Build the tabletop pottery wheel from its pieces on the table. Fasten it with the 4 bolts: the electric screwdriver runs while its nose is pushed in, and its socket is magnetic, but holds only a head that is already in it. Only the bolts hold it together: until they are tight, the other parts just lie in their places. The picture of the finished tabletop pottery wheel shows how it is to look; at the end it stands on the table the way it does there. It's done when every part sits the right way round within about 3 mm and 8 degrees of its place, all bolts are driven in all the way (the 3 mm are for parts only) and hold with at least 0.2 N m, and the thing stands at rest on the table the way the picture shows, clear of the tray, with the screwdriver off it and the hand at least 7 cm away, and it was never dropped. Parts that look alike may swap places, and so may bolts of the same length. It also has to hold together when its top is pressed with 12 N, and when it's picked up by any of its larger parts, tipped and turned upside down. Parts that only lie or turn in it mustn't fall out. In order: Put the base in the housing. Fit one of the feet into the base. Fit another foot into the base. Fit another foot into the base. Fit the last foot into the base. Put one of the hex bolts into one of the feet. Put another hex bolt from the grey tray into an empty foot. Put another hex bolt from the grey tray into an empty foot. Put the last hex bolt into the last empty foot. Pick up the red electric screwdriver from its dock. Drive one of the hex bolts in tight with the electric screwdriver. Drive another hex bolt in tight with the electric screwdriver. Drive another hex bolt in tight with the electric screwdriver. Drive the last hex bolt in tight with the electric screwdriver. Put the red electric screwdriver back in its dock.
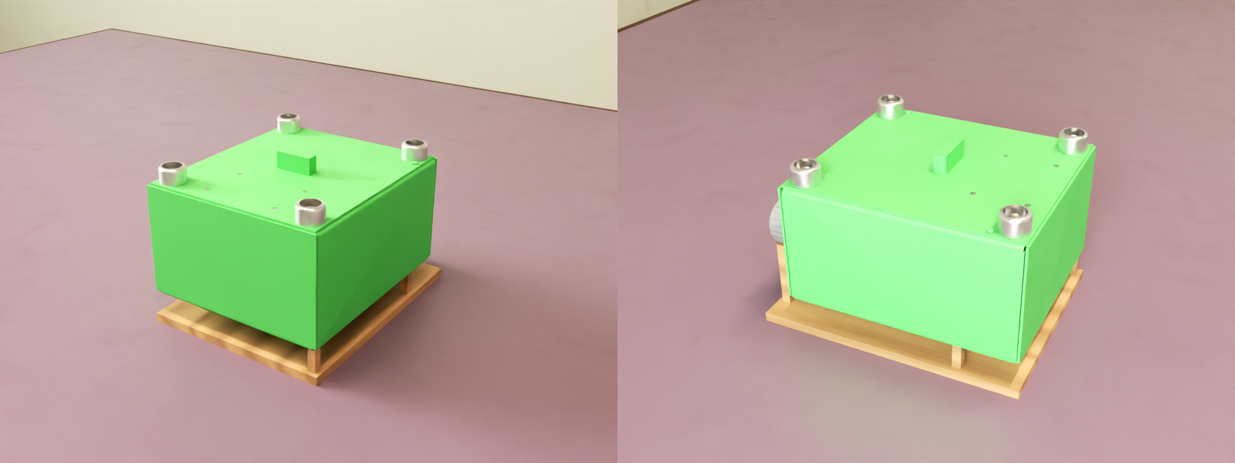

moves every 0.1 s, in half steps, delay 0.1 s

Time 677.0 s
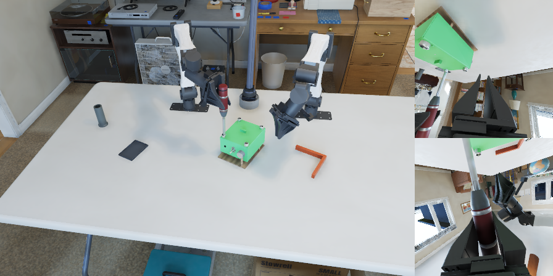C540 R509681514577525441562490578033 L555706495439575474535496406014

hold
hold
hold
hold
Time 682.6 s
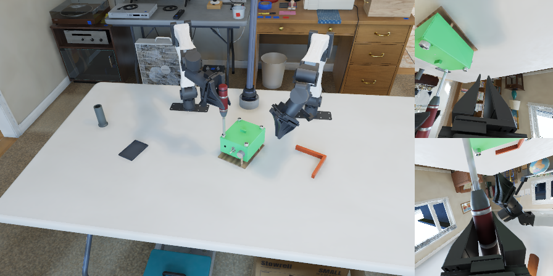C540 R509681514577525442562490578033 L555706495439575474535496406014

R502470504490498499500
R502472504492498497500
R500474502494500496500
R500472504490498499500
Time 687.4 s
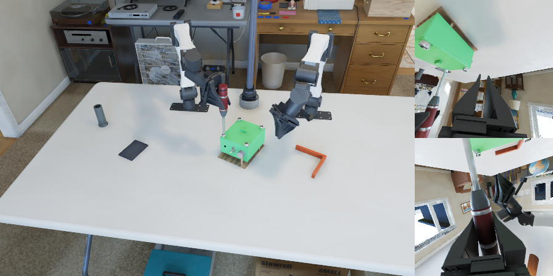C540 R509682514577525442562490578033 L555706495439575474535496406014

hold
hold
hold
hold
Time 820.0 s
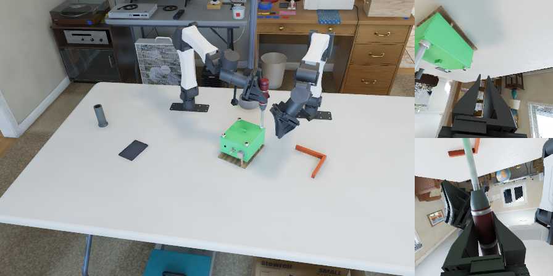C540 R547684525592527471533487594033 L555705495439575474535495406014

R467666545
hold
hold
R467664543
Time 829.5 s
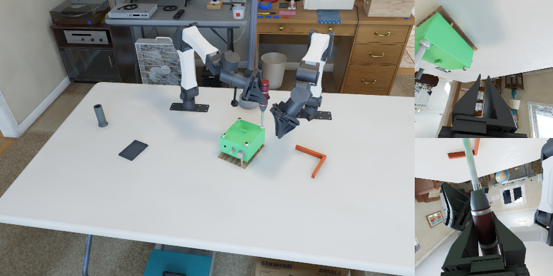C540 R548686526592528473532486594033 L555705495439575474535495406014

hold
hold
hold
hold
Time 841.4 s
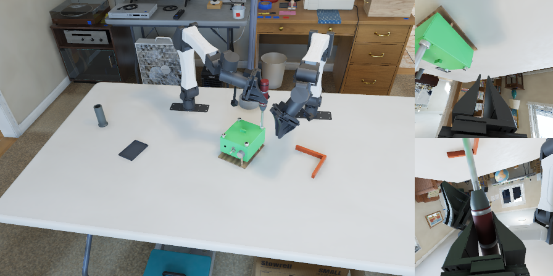C540 R547684525593526474530486594033 L555705495439575473535495406014

R507462489488494495500
R507434487479494490500
R507410491473496484500
R506394494466496480500
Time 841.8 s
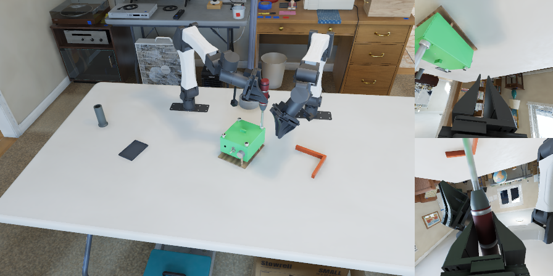C540 R548683526594525476528487595033 L555705495439575473535495406014

R506384494464496479500
R504380496462496479500
R502380498
R500380500
R498380502464498481500
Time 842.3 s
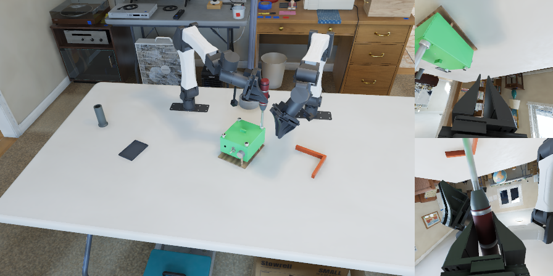C540 R548683526594525476528487595033 L555705495439575473535495406014

R493378509
R487380513469500482500
R472402524473502486500
R447432542475506488500
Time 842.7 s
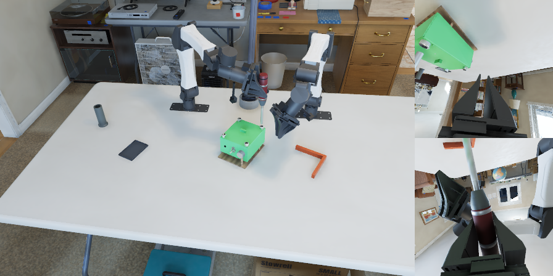C540 R546676528594521475527491596033 L555705495439575473535495406014

R424458558477510490500
R411476569481510491500
R417480564483510493500
R431480549
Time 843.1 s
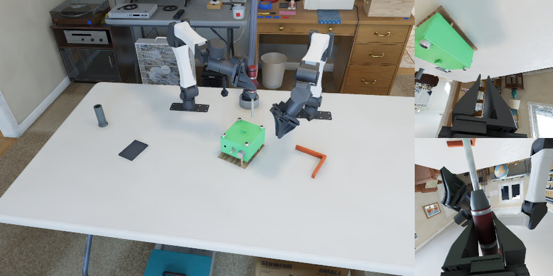C540 R535675536593519470532494595033 L555705495439575473535495406014

R454484528488504495500
R476490504492502497500
R493488492492500497500
R501478490
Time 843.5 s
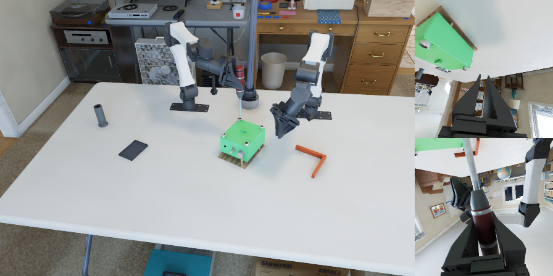C540 R526679542592522467536492593033 L555705495439575473535495406014

hold
R503472492
R503470492
hold
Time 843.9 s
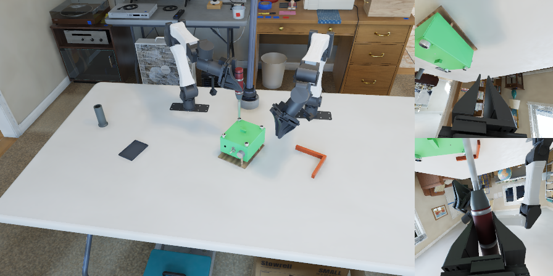C540 R526680542591523467536491593033 L555705495439575473535495406014

hold
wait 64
R505462492
R509454489481496491500
R511452487
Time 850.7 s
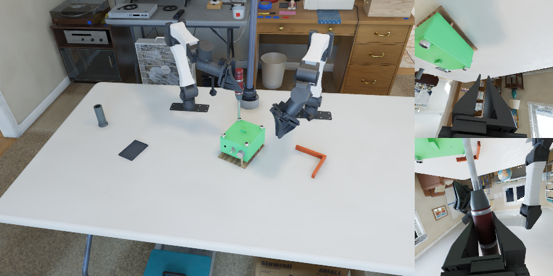C540 R525680542591523467536490593033 L555705495439574473535495406014

R509452485
R509450485
R509450487479496492500
R507450489481498493500
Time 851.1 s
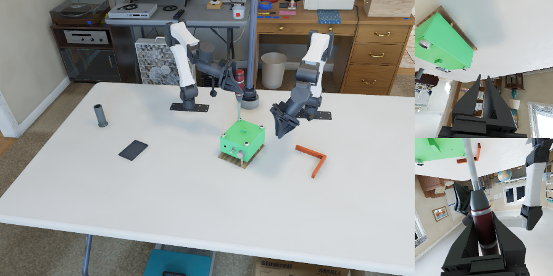C540 R526681542591524467536490593033 L555705495439574473535495406014

R506454494
R503458492485500493500
R509460487489500491500
R511462487491500489500
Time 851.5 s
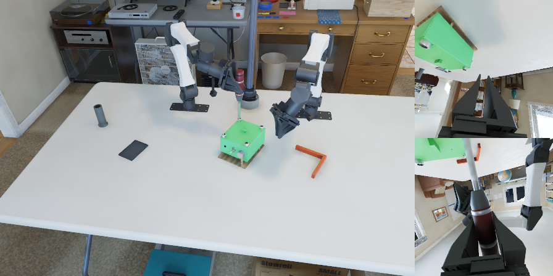C540 R526681542591524467536490593033 L555705495439574473535495406014

R511460485
R507458489
R502456496483498493500
R500458500482498495500
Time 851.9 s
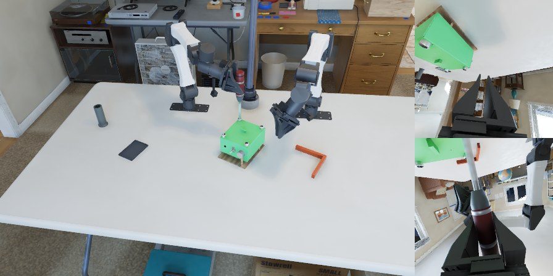C540 R526682541591524467537487592033 L555705495439574473535495406014

R498458502482498495500
R500458498
R506460494485498491500
R507460489
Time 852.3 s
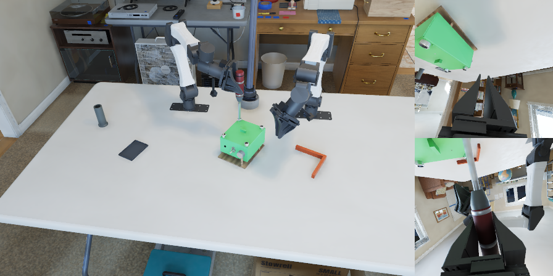C540 R526682541591525467536488592033 L555705495439574473535495406014

hold
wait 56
R507464491485498491500
R507468491487498491500
hold
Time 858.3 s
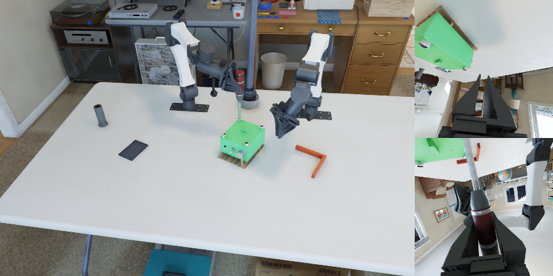C540 R526682541591524467537487592033 L555705495439574473535495406014

R508468493487496493500
hold
R506470494
R504482496492498495500
R502500498500498498500
R500524504510500503500
R497550510521500508500
R493574515531502512500
R490594521539504517500
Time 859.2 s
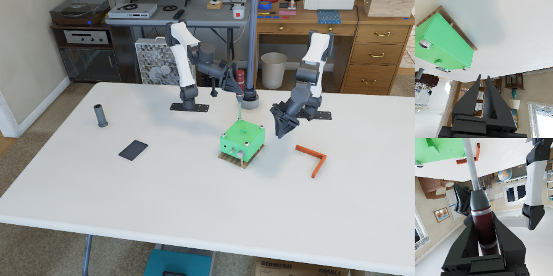C540 R526683541591525467537487592033 L555705495439574473535495406014

R486608527546504521500
R478620532552506522500
R479624536554504522500
R479622538554504522500
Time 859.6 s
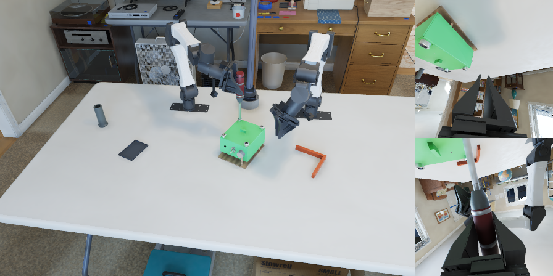C540 R526684540590527467538486592033 L555705495439574473535495406014

R481622538
hold
hold
R481622538
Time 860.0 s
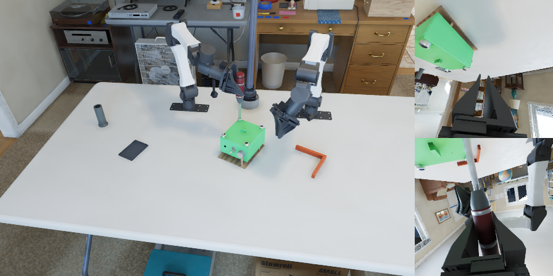C540 R526684540590527467538486592033 L555705495439574473535495406014

hold
hold
R479620538
hold
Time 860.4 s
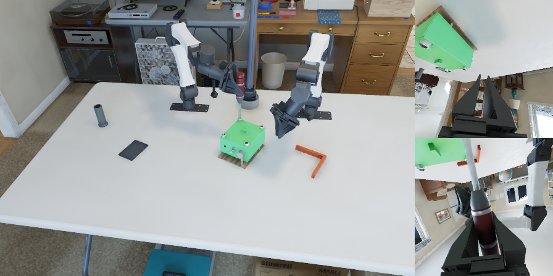C540 R526684540590527467538486591033 L555705495439574473535495406014

hold
hold
hold
hold
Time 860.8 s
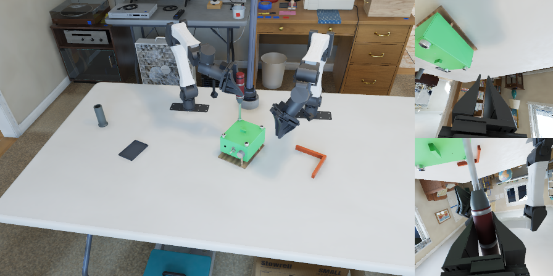C540 R526684540590527467538485591033 L555705495439574473535495406014

hold
R481620540
hold
hold
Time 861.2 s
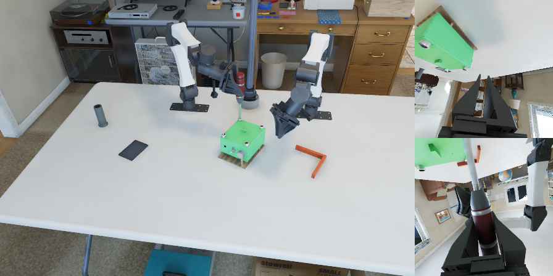C540 R526685540591527467538485591033 L555705495439574473535495406014

R479620540
hold
hold
hold
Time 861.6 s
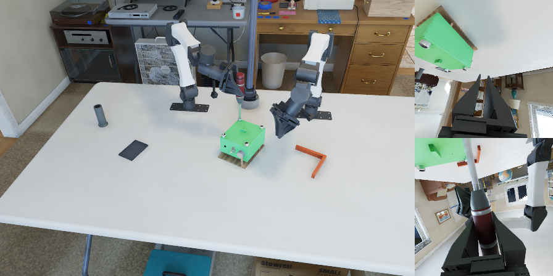C540 R526685540590527467538485591033 L555705495439574473535495406014

R481618540
hold
hold
R479618540
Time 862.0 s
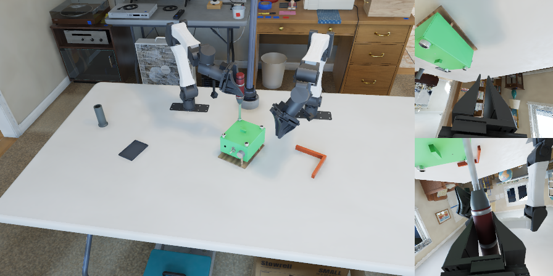C540 R526685540590527467538485591033 L555705495439574473535495406014

hold
hold
hold
hold
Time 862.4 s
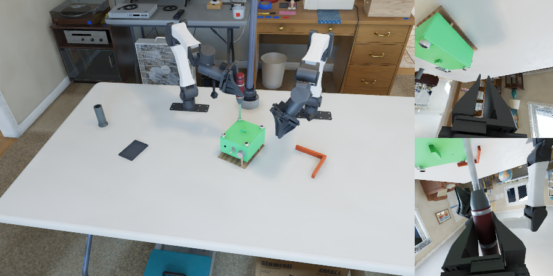C540 R526685540590527467538485591033 L555705495439574473535495406014

hold
R479616542
R479618542
hold
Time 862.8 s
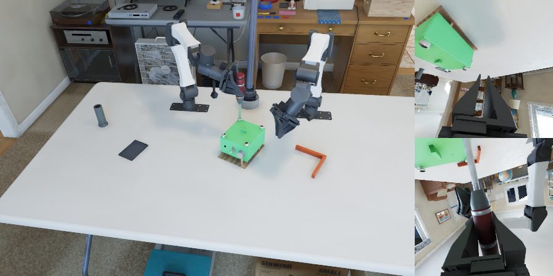C540 R526685540590527467538485591033 L555705495439574473535495406014

hold
hold
hold
hold
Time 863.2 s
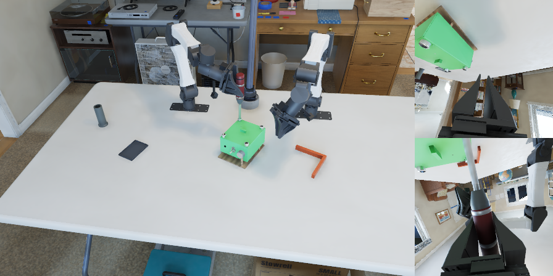C540 R526685540590527467538485591033 L555705495439574473535495406014

R481616540
hold
hold
hold
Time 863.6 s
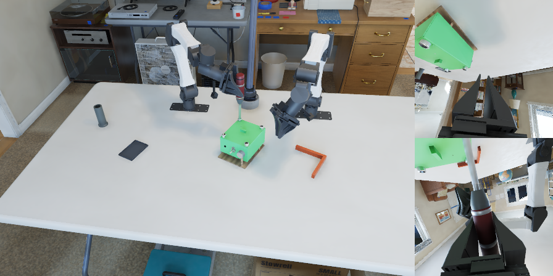C540 R526685540590527467538485591033 L555705495439574473535495406014

R481616540
hold
hold
hold
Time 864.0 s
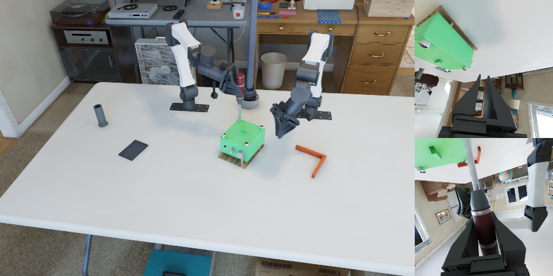C540 R526685540590527467538485591033 L555705495439574473535495406014

R481614538
hold
R479614536
hold
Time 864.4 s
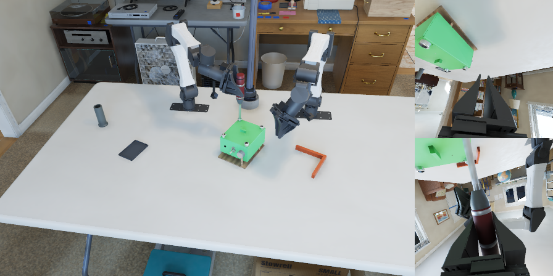C540 R526685540591527468536486592033 L555705495439574473535495406014

hold
hold
hold
hold
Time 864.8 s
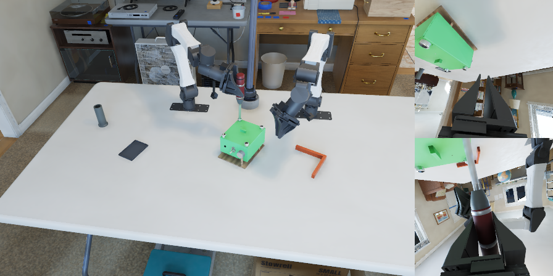C540 R526685540591527468537486592033 L555705495439574473535495406014

hold
R479614538554506522500
hold
R481614538
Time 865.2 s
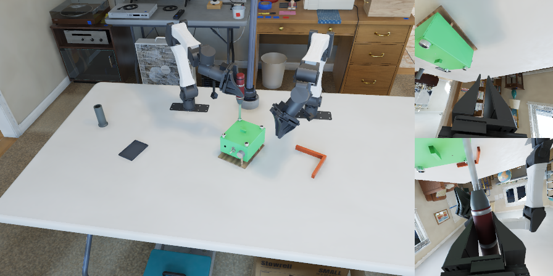C540 R526685540591527468537486592033 L555705495439574473535495406014

hold
hold
hold
hold
